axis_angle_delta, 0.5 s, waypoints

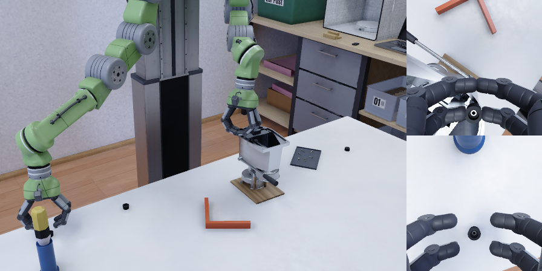R 337 -663 806, 20 -7 -98, -34 -94 0, 34, tips 18 -25 131, 18 25 130, -18 25 131, -18 -25 131. L 423 -64 961, 12 -17 -98, -87 -50 -1, 0, tips 18 7 130, 18 -4 130, -18 -15 130, -18 15 130. Base. Camera 1395 -890 1597, -73 52 -45, 57 82 1

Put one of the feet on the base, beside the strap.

right position: 0.0 0.0 0.1; rotation: -0.83 -0.56 -0.01 0.1; gripper: 3.4; index: 0.0 0.0 0.0; middle: 0.0 0.0 0.0; ring: 0.0 0.0 0.0
left position: -0.1 0.0 -0.7; rotation: -0.92 -0.38 0.13 0.2; thumb: 0.0 -0.6 -0.4; index: 0.0 1.1 -0.6; middle: 0.0 1.0 -0.4; ring: 0.0 -1.0 -0.4
